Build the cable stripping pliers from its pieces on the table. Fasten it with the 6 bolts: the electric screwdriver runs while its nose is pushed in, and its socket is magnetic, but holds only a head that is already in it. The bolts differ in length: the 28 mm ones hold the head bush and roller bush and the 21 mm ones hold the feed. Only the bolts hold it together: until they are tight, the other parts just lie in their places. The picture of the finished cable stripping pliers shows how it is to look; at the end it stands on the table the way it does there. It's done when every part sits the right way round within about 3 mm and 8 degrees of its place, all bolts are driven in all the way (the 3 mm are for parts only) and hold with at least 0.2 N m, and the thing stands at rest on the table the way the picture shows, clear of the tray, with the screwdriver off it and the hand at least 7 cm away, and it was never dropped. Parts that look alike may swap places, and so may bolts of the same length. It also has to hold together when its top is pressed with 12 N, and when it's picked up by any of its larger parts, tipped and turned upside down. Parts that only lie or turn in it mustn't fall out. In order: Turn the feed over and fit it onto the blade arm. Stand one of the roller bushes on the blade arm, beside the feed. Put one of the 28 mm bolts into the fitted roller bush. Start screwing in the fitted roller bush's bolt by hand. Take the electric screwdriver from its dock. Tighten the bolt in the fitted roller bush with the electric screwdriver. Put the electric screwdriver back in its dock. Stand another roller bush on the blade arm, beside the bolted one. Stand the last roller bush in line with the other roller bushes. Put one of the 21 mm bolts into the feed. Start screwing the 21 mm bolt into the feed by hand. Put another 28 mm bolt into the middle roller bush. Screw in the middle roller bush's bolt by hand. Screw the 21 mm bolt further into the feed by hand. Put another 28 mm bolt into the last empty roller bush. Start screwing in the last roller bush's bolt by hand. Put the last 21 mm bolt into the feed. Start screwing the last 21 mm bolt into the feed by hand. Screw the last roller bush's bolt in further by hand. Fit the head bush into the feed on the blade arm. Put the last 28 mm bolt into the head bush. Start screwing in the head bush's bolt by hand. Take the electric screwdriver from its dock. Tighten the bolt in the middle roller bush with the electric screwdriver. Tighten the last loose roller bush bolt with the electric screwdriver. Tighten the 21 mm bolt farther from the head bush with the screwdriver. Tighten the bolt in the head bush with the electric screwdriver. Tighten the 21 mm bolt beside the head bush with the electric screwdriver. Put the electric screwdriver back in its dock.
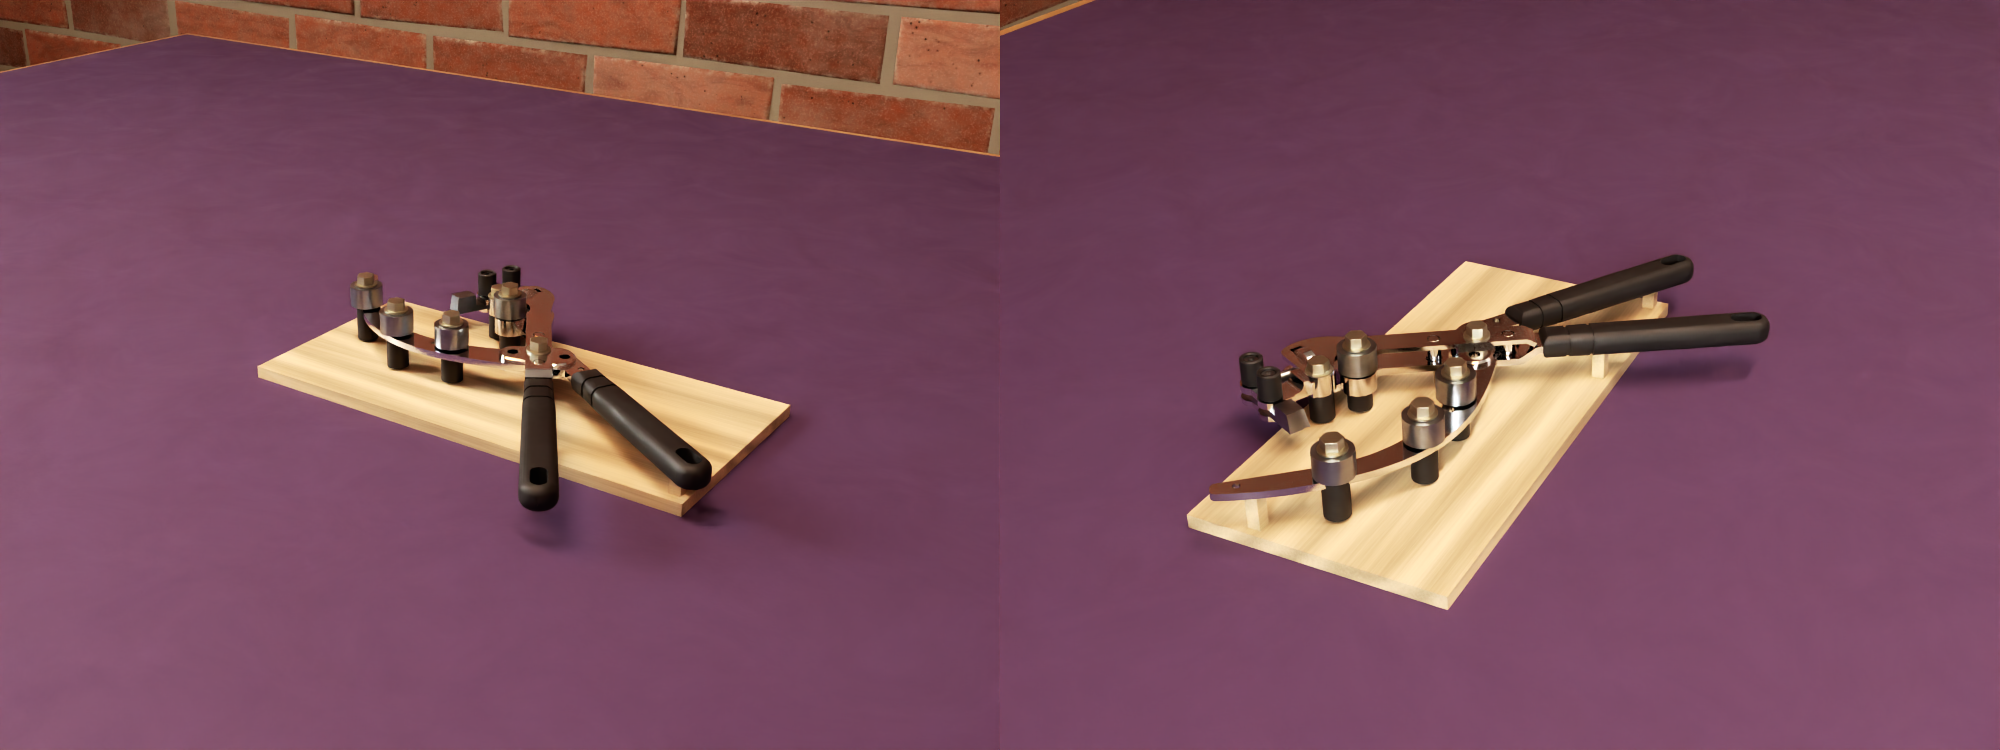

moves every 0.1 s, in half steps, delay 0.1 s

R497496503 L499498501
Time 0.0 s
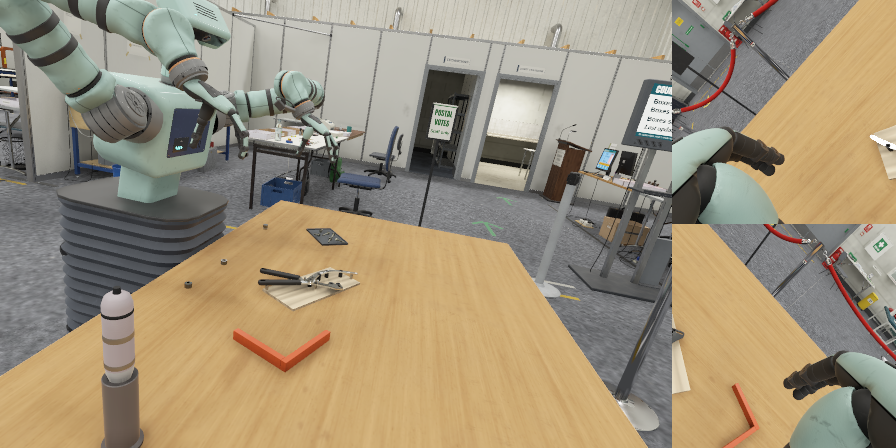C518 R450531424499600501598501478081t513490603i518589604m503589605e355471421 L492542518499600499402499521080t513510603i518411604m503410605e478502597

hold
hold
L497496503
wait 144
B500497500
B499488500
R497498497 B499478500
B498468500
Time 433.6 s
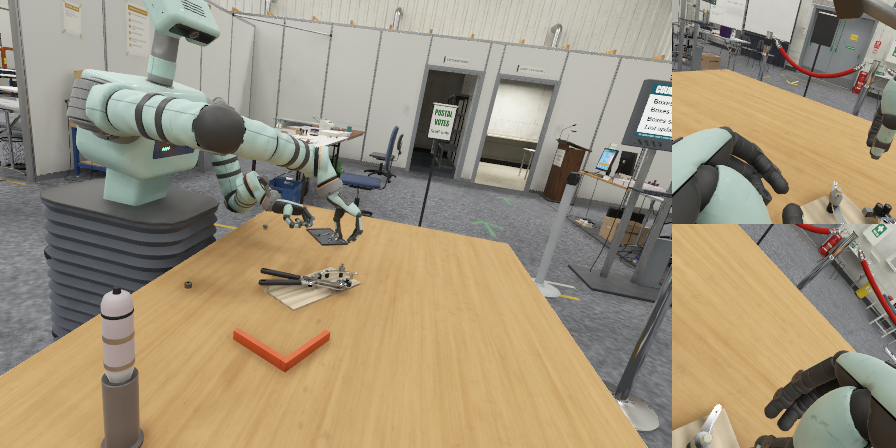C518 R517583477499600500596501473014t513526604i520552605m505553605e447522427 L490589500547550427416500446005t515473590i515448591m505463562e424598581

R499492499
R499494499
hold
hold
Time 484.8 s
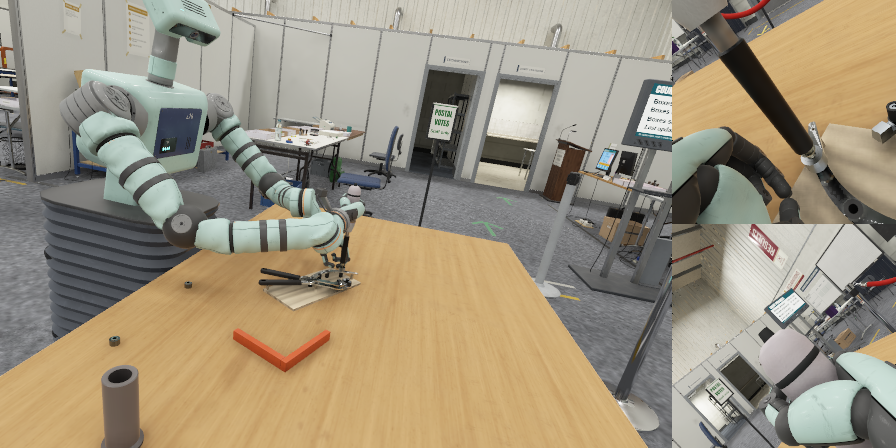C518 R516564496476490596597493524000t530554586i516529562m505528561e431575438 L515613490507597477405500469000t514468590i516453591m506463562e457576560

R496500502i502510481
R496502502
R497504500t497509494 L499498501
R497504500
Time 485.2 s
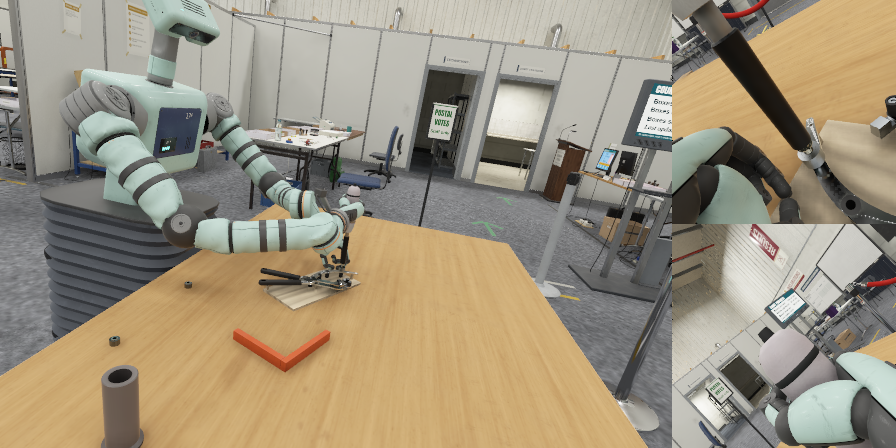C518 R516565496476490597597492524000t530554586i517529562m505528561e431575439 L515614490507597477405500469000t514468590i516453591m506463562e457576560

R499504501
hold
R500504500
hold
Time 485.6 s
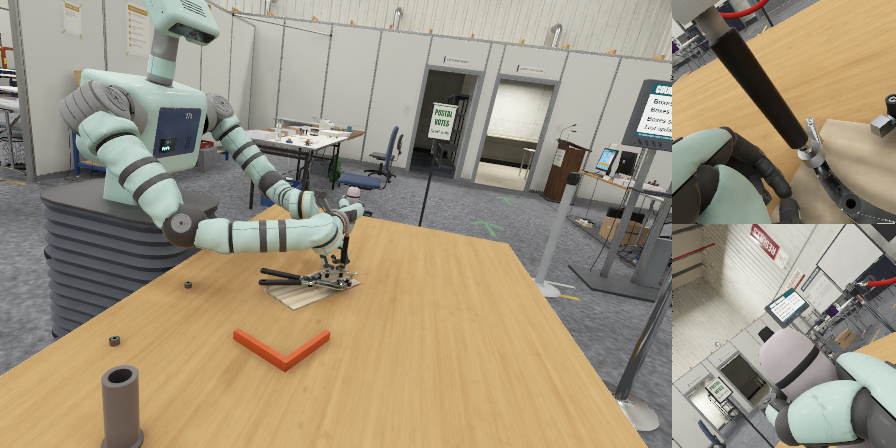C518 R516566496476491597597492524000t530554586i517529562m505528561e431575439 L515614490507597477405500469000t514468590i516453591m506463562e457576560

L497496500
Rt498509494
hold
Ri501510481 L499496501
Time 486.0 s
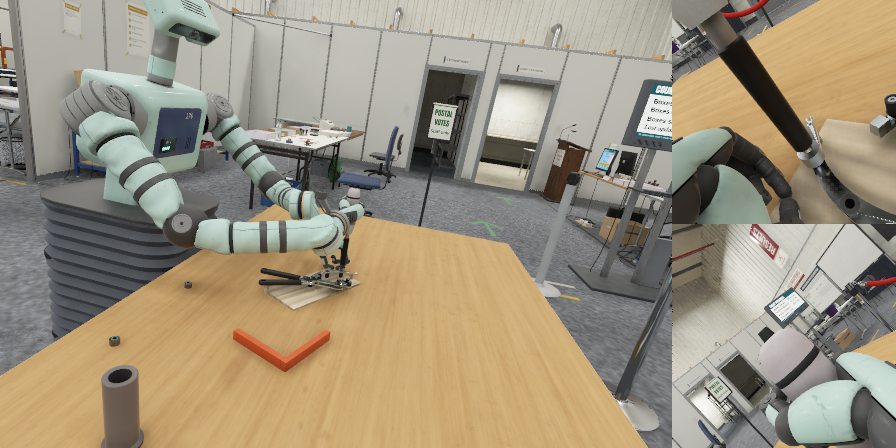C518 R516566496476491597597493524000t530554586i517529562m505528561e431575439 L515614490507597477405500469000t514468590i516453591m506463562e456576560

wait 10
Rt499509494
hold
hold
hold
hold
hold
hold
hold
Rt498509494
hold
hold
hold
hold
hold
hold
hold
Ri502510481
Rt497509494
hold
hold
hold
hold
hold
hold
hold
Rt498509494
hold
hold
R497500500
hold
R497502500
hold
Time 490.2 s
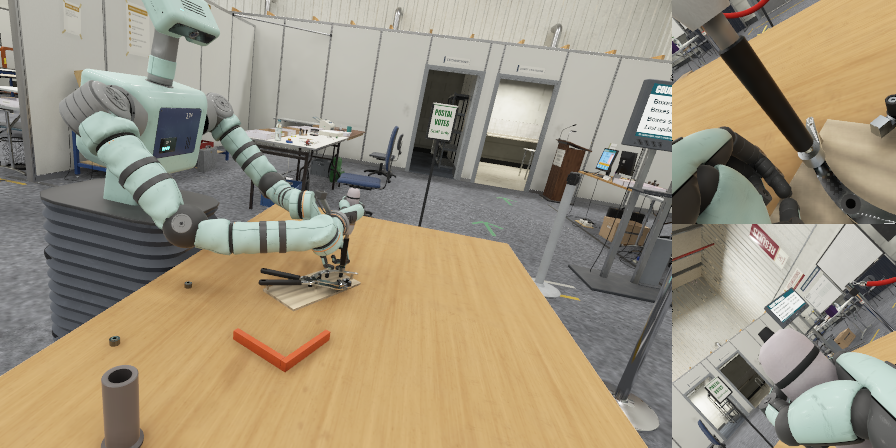C518 R516566496476491597597493524000t530555585i516529562m505528561e431575439 L515614490507597477405500469000t514468590i516453591m506463562e457576560

R497502500
R499502501
R499502501
R497502500
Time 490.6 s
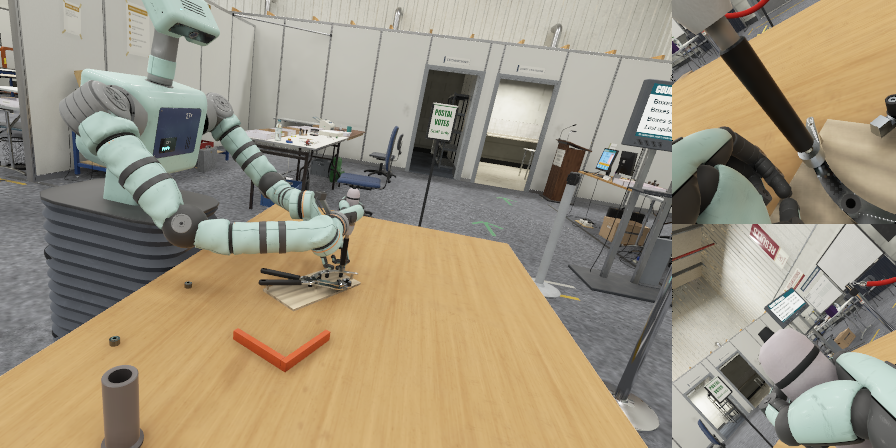C518 R516566496476491597597492524000t530555585i516529562m505528561e431575439 L515614490507597477405500469000t514468590i516453591m506463562e457576560

hold
R497502500
Rt499509494
R499502499
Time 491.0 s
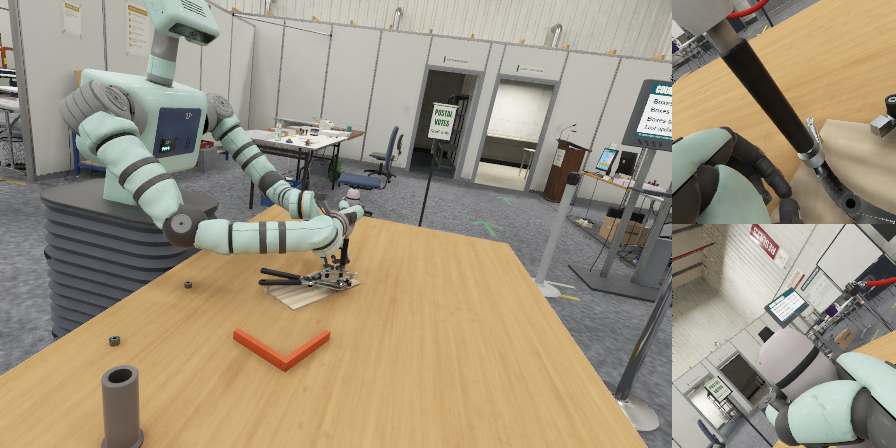C518 R516567496476491597597492524000t530555585i516529562m505528561e431575439 L515614490507597477405500469000t514468590i516453591m506463562e457576560

hold
R497502500
hold
R499502501
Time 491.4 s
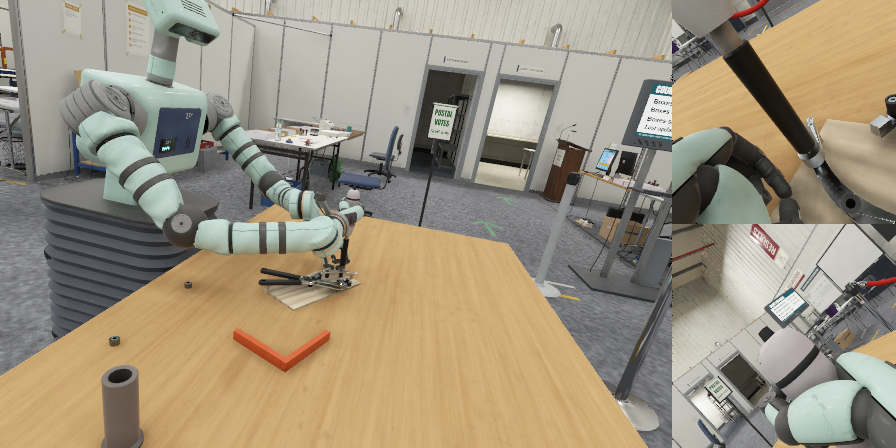C518 R516567496476491597597492524000t531555585i517529562m505528561e431575439 L515614490507597477405500469000t514468590i516453591m506463562e457576560

hold
R497502500
Ri501510480
R499502499
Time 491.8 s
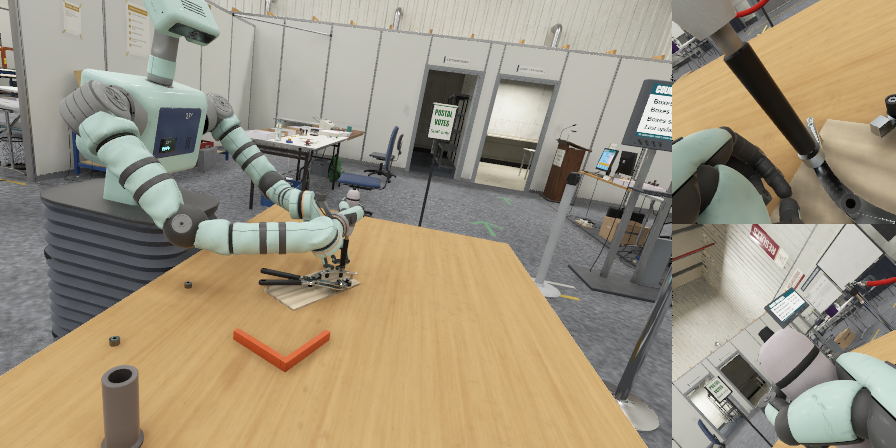C518 R516567496476491597597492524000t531555585i517529562m505528561e431575439 L515614490507597477405500469000t514468590i516453591m506463562e457576560

hold
R497502500t497509495
hold
hold
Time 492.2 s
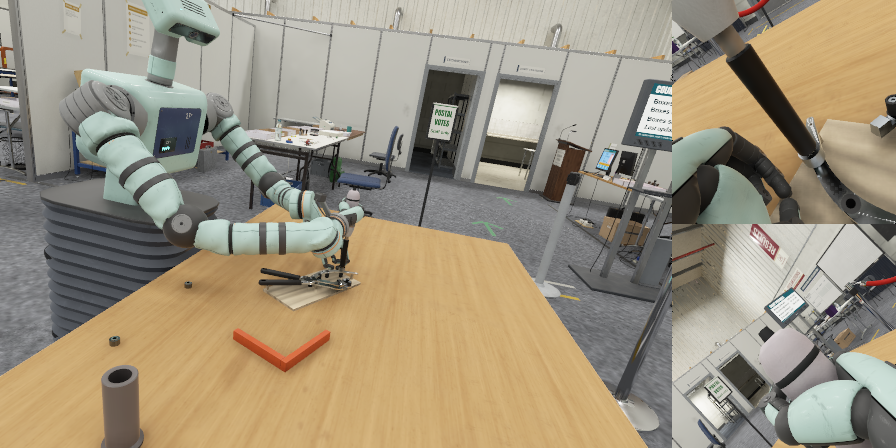C518 R516567496476491597597492524000t530554586i516529562m505528561e431576439 L515614490507597477405500469000t514468590i516453591m506463562e457576560

R499502501
hold
R497502500
hold
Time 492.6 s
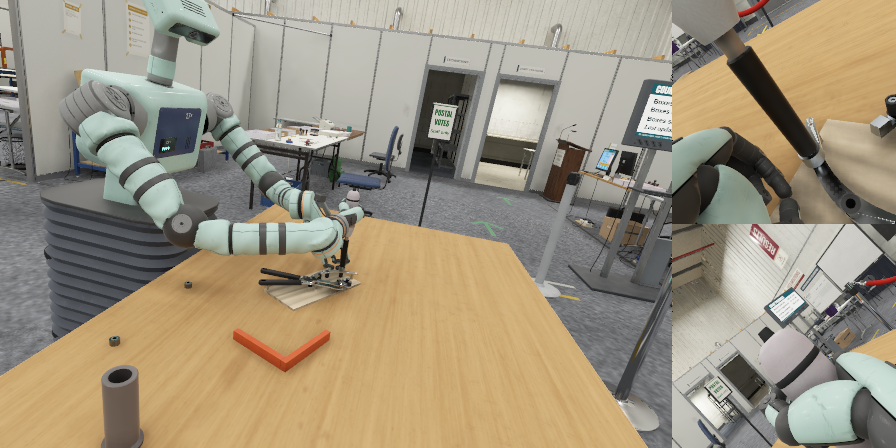C518 R516568496476491597597493524000t530554586i516529562m505528561e431575440 L515614490507597477405500469000t514468590i516453591m506463562e457576560

Ri501510481
R499502501
hold
hold
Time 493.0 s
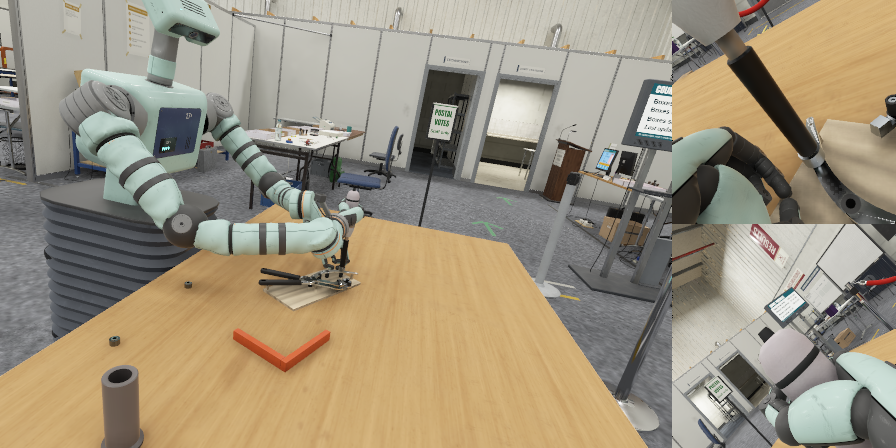C518 R516568496476491597597493524000t530554586i516529562m505528561e431575440 L515614490507597477405500469000t514468590i516453591m506463562e457576560

R499502501
hold
R497502500i502510481
R497504500
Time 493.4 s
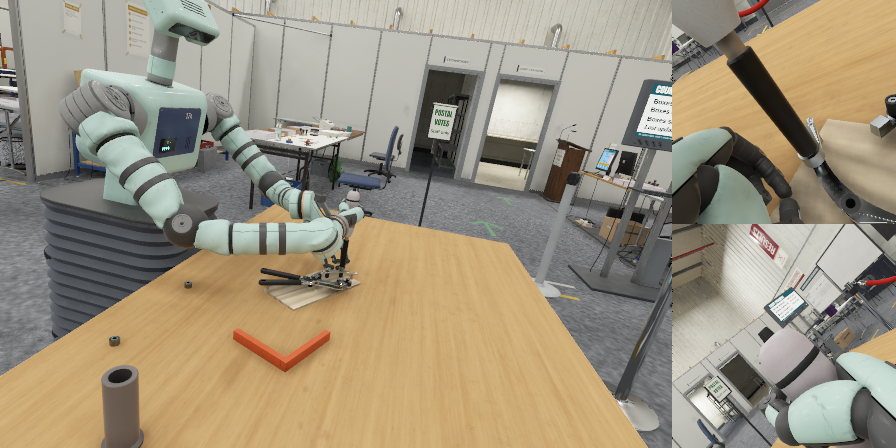C518 R516568496476491597597493524000t530554586i516529562m505528561e431576440 L515614490507597477405500469000t514468590i516453591m506463562e457576560

hold
hold
hold
hold
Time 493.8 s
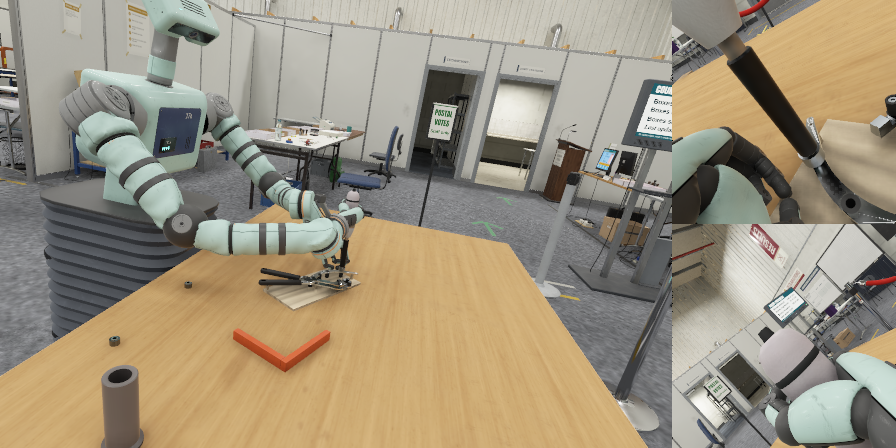C518 R516568496476491597597493524000t530554586i516529562m505528561e431576440 L515614490507597477405500469000t514468590i516453591m506463562e457576560

hold
hold
Rt498510493
hold
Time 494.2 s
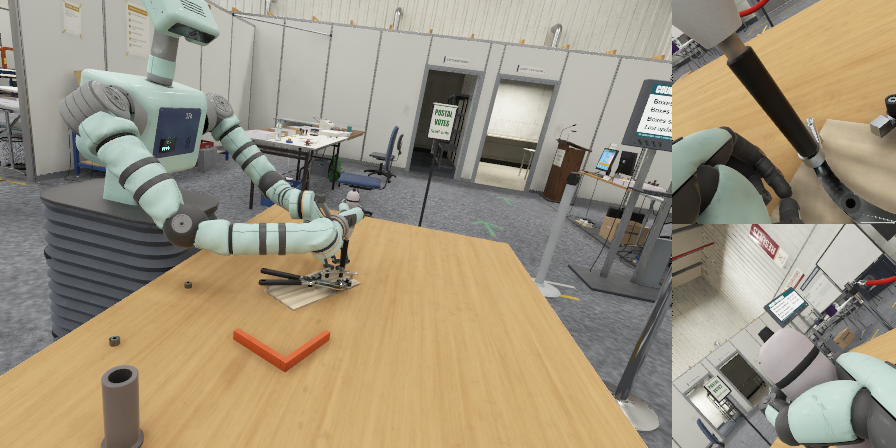C518 R516568496476491597597493524000t530554586i516529562m505528561e431576440 L515614490507597477405500469000t514468590i516453591m506463562e457576560

hold
hold
Rm500510486
hold
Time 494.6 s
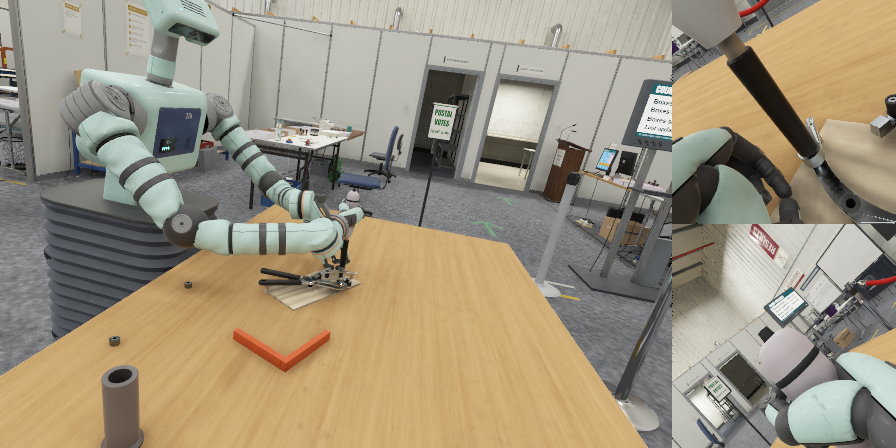C518 R516568496476491597597493524000t530554586i516529562m505528561e431576440 L515614490507597477405500469000t514468590i516453591m506463562e457576560

R497500500 L499500501
R497498500 L500504503
R499496501 L500508503
R499494501 L499508501
